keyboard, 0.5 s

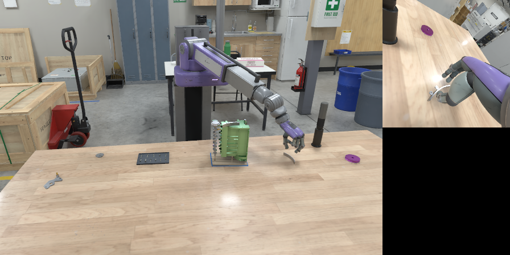R 460 606 1081, 0 100 0, 75 -1 -66, 35, tips 15 19 122, 24 72 123, 6 67 123, -9 31 79, -18 32 70. Base. Camera 659, -1 42 91, 100 1 0

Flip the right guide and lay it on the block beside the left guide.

> d3 r3 s12 q19 x15 thumb -1 6 0 index 0 -4 0 middle 0 -2 0
